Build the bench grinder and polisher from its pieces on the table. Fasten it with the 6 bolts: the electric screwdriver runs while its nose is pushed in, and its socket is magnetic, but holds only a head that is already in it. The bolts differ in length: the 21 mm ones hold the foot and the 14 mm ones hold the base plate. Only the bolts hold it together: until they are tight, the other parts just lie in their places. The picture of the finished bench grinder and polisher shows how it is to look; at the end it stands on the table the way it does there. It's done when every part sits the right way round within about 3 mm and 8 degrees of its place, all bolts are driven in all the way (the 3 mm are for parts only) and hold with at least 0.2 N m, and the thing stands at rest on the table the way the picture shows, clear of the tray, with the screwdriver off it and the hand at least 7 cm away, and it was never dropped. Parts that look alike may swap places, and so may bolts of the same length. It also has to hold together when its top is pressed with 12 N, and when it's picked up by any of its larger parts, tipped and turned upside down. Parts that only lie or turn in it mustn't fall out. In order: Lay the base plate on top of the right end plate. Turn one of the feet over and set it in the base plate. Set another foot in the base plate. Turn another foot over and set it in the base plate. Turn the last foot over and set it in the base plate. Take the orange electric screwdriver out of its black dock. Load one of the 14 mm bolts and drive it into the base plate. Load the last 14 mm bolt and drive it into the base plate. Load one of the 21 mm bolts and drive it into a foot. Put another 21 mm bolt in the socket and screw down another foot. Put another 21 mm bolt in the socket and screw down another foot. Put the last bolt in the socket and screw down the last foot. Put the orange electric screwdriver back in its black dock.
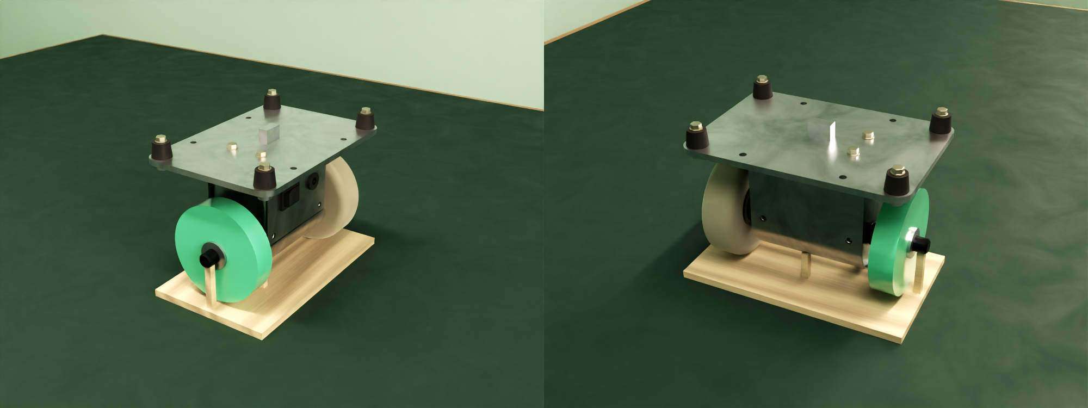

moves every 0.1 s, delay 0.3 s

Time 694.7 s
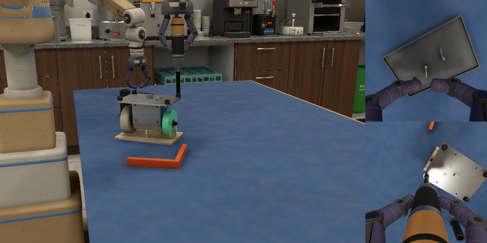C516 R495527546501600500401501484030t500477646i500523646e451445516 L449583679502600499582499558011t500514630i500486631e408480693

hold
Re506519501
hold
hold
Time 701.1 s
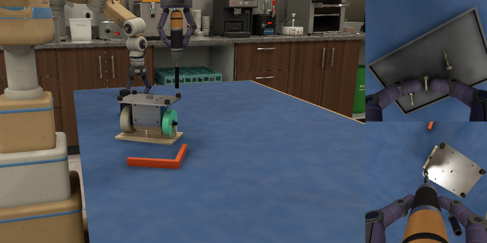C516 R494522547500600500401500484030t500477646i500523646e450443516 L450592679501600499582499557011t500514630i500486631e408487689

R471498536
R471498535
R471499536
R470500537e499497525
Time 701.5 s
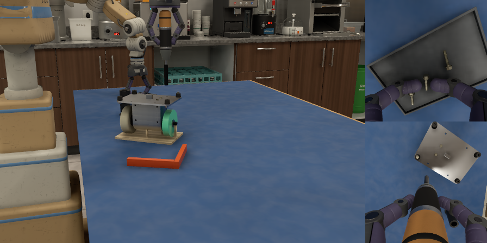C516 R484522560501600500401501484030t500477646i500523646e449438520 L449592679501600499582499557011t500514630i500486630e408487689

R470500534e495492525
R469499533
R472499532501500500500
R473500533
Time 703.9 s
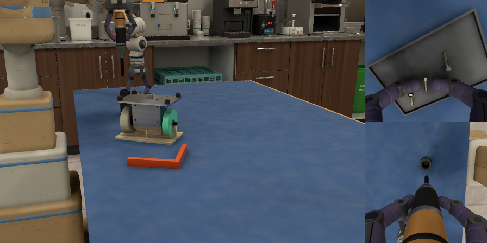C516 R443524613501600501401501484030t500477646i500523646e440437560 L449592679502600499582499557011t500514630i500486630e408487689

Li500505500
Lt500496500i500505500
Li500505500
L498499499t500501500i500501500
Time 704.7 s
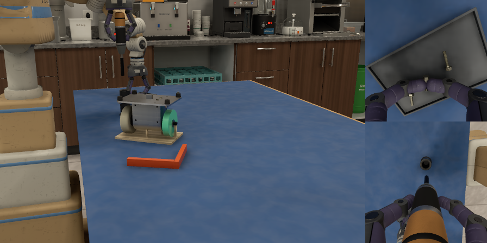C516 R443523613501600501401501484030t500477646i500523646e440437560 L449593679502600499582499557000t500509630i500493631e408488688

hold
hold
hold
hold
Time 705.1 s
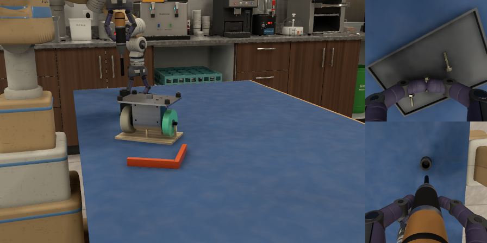C516 R443524613501600501401501484030t500477646i500523646e440437560 L449593679502600499582499557000t500508629i500493630e408488688

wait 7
Le495514500
hold
L497497500t500497499i500505498
L499493500
L499490500t500496498i500506497
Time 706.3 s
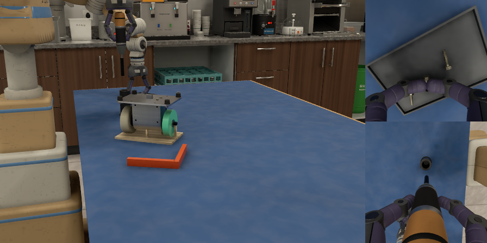C516 R443524613501600501401501484030t500477646i500523646e440437560 L450593679502600499582499558000t500508629i500493630e407489689

L499489499t500495498i500507496
L498490498t500495497i500508495
L498490499t500494497i500509495
L498491500i500510494
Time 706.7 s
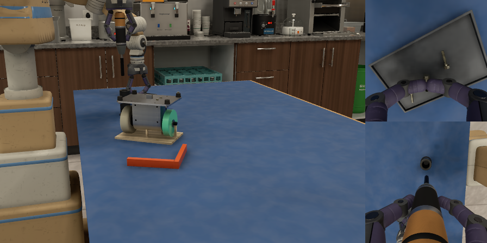C516 R443524613501600501401501484030t500477646i500523646e440437560 L450590679502600499582499558000t500508630i500494630e407490690

hold
hold
hold
hold
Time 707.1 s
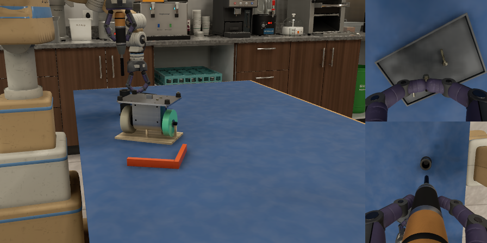C516 R443523613501600501401501484030t500477646i500523646e440437560 L449587679502600499582499558000t500507630i500493631e406487692

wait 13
L498497499
L498495499i500510493
L498488498500499500500
L496480498500497500500
L488473497500490500500
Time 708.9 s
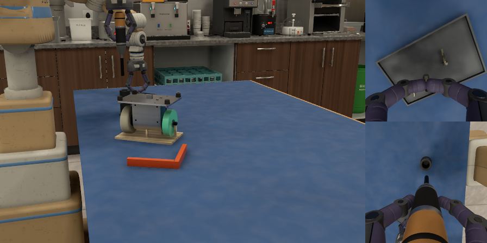C516 R443524613501600501401501484030t500477646i500523646e440437560 L449587679502600499582499558000t500507630i500493631e406487692

L479469495500482500500
L469470493500473500500
L461474492500466501500e485489524
L460480490498462501500e487486520
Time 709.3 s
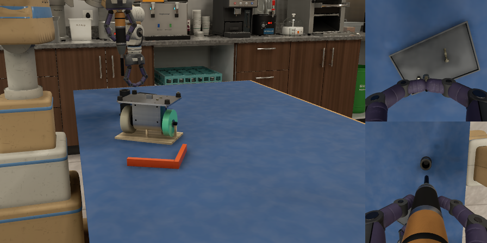C516 R443524613501600501401501484030t500477646i500523646e440437560 L447580678502600499578499563000t500507630i500493631e405483697

L462485487497460500500e487489517
L473492484492463500500
L486497481487467498500
L497499478483470498500
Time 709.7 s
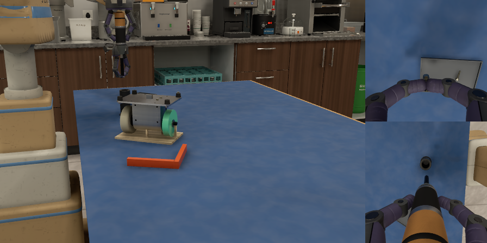C516 R443523613501600501401501484030t500477646i500523646e440437560 L430569674504600499534500594000t500507630i500493631e398478708

L503499474480471497500
L506500474478473498500
L506501474477474499500
L506501475477474501500
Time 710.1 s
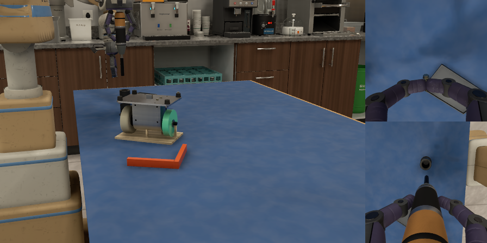C516 R443524613501600501401501484030t500477646i500523646e440437560 L425568666509599486492515599000t500507630i500494630e390480716

L506501476476475502500
L507501476475476504500
L506500476474478505500
L506500475473479506500
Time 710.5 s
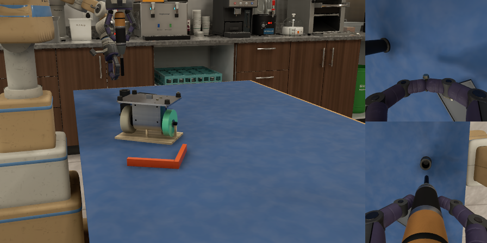C516 R443523613501600501401501484030t500477646i500523646e440437560 L428569653522588459453547575000t500507630i500494630e381488720

L506501475473480508500
L506501475473481509500
L506502474472483510500
L506502473470484512500
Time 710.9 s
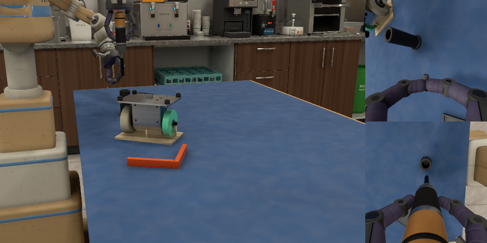C516 R443523613501600501401501484030t500477646i500523646e440437560 L431569644530573439432561540000t500507630i500494630e372498721

L507501473471486512500e496528483
L507502472471488513500
L506503472471490514500
L506503473470492514500
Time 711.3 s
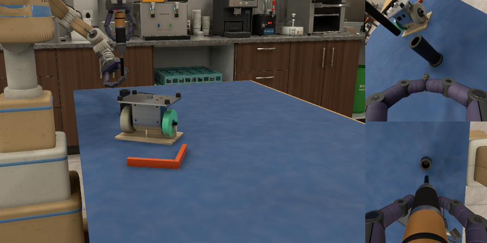C516 R443523613501600501401501484030t500477646i500523646e440437560 L435568631539547421416554491000t500507630i500494630e368509717

L506503474471494515500
L505502478474496513500
L504501482479498511500
L502500489487499507500
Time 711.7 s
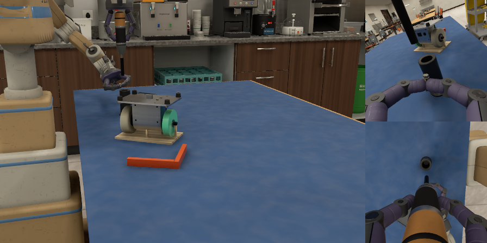C516 R443523613501600501401501484030t500477646i500523646e440437560 L439569620543520412411525462000t500507630i500494630e367521706

L501499494494499503500
L500498496
L500498495
L502498493
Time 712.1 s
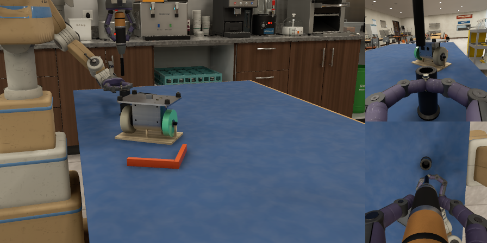C516 R443524613501600501401501484030t500477646i500523646e440437560 L440569615543502410410501457000t500507630i500494630e368529694

L504499492t500495497
L503499492
L501499494
L500498496
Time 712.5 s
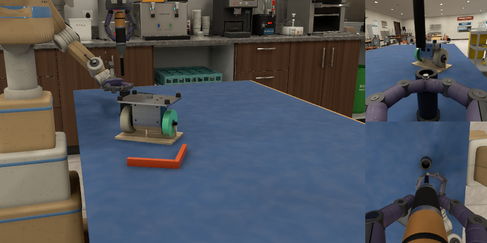C516 R443524613501600501401501484030t500477646i500523646e440437560 L441569613544501410410501456000t500507630i500494630e369529692

L500498497
L500498497
L500498496
hold
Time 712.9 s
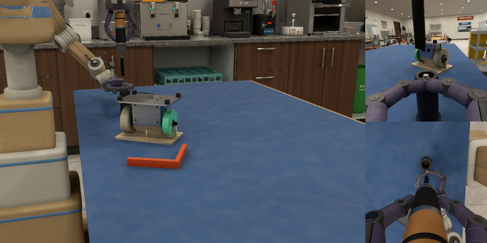C516 R443524613501600501401501484030t500477646i500523646e440437560 L442569611544502410410501456000t500507630i500494630e370530691

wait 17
R499500497
R499503496
R499509495
R498514494
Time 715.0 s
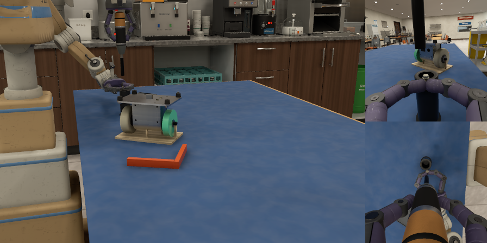C516 R443524613501600501401501484030t500477646i500523646e440437560 L442569611544502410410501456000t500507629i500494630e370530691

R498514494
R499511496
R499507497
R498502498
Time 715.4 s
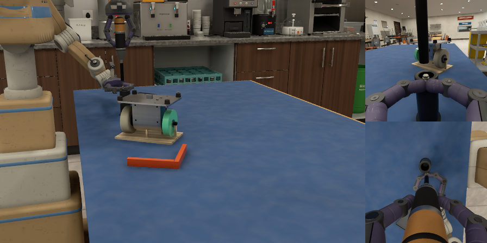C516 R442529612501600501401501484030t500477646i500523646e441440560 L442569611544502410410501456000t500507629i500494630e370530691

R499499498
hold
hold
hold
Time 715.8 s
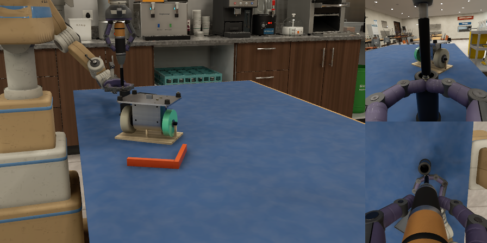C516 R442532611501600501401501484030t500477646i500523646e443442560 L442569611544502410410501456000t500507629i500494630e370530691

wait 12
R499499498
R500499498
hold
hold
R499498498
R499499498
hold
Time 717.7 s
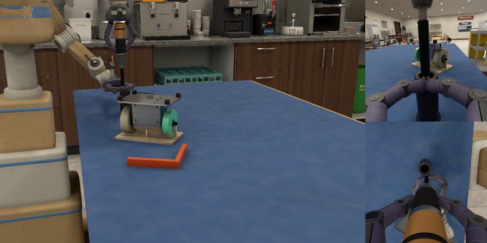C516 R443533611501600501401501484030t500477646i500523646e443443560 L442569611544502410410501456000t500507629i500494630e370530691

hold
L500497497
R499498499
R498498499
R498498498
R498498497
R499498496
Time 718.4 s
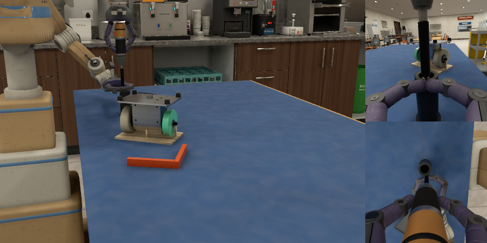C516 R443533611501600501401501484030t500477646i500523646e443443560 L442569611544502410410501456000t500507629i500494630e370530691

R500498497
R501498499
R501498500
R500498500
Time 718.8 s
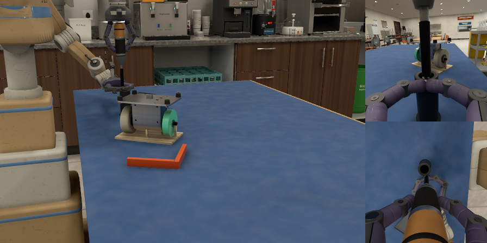C516 R442533611501600501401501484030t500477646i500523646e443443559 L442569611544502410410501456000t500507629i500494630e370530691

R499498499
hold
R499498498
hold
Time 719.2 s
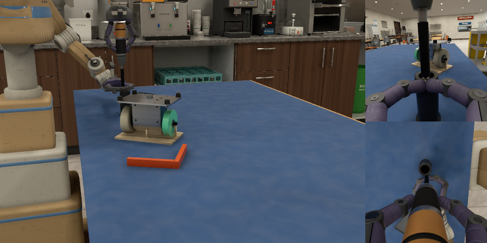C516 R443533611501600501401501484030t500477646i500523646e443443560 L442569611544502410410501456000t500507629i500494630e370530691

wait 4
R499498498500497500500
R499498499500490500500
R499498499500484500500e497495502
R499499499500482500500
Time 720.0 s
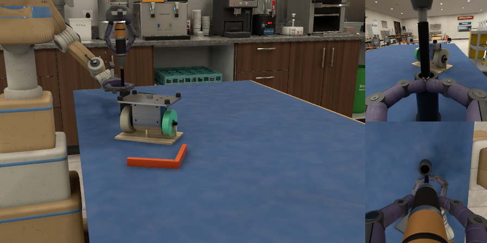C516 R443533611501600501401501484030t500477646i500523646e443443560 L442569611544502410410501456000t500507629i500494630e370530691

R499498499500484500500
R499497499500491500500
Li500510494
hold
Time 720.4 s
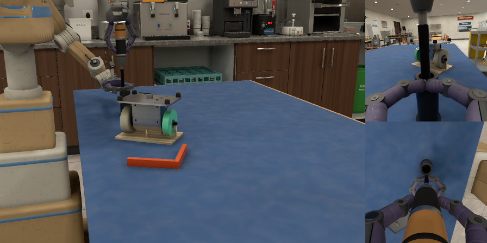C516 R443533611501600501406501465030t500477646i500523646e442442560 L442569611544502410410501456000t500507629i500494630e370529691

hold
hold
hold
R499498498
hold
R499499498
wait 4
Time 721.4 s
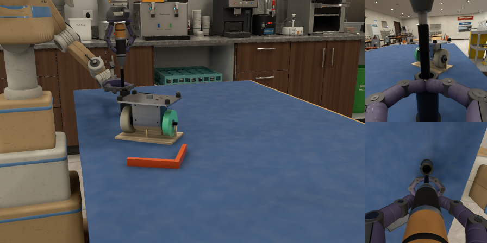C516 R443534611500600501409501458030t500477646i500523646e442441560 L442569611544502410410501456000t500507630i500494630e370530691

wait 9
Lt500494496i500512492
Lt500490493i500518487
L499498498t500491494i500516489
L499498499t500497498i500506497
L499498500t500501500i500499500
Lt500504500i500497500
L498499501t500506501i500494500
R499496499 L497500503t500507500i500492500
R499493499500501500500 L497499504t500505500
R499487498500506499500 L497498504i500496501
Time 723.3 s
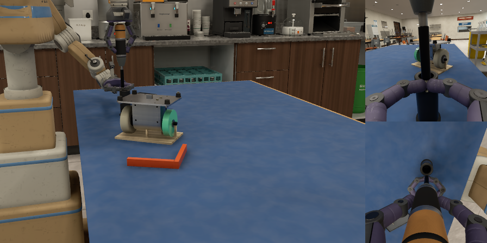C516 R443534611500600501409501458030t500477646i500523646e442441560 L442569611544502410410501456001t500509630i500492630e370529691

R498482498500511500500 L497499504
R498480498500515500500 L497499502
R499480499500516500500
R499484499500512500500
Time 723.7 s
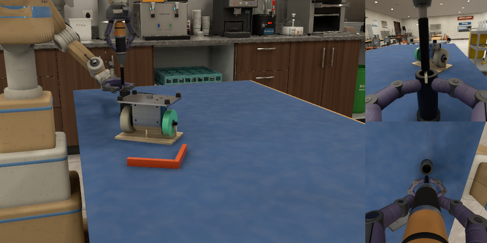C516 R443532611501600501408501461030t500477646i500523646e442440560 L441569613544502410410501456013t500515630i500486630e369529692

R499489499500508500500
R500493499
hold
hold
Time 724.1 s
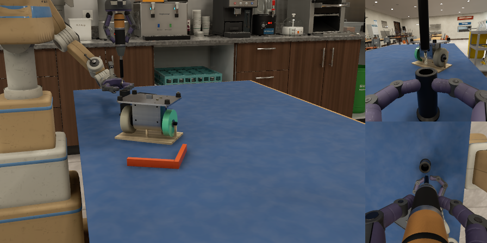C516 R442525611501600501402501481030t500477646i500523646e441437559 L441569614544502410410501456014t500515630i500485631e368529693

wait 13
R499497498
R500496496 L499499500
R502494493 L498498503
R506490485 L495497510504500500500
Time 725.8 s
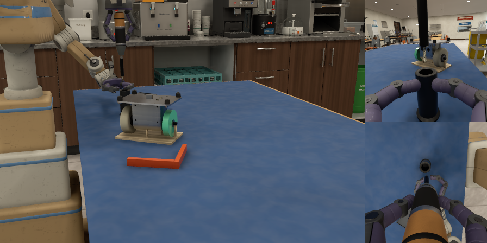C516 R443524611501600500401501484030t500477646i500523646e440437559 L441569614544502410410501456014t500515630i500485631e368529693

R511487476 L491496518510500499500
R513487468 L488495528520502498500
R514488464e506491467 L487494535528503497500
R516490463 L488493538534505497500e500459546
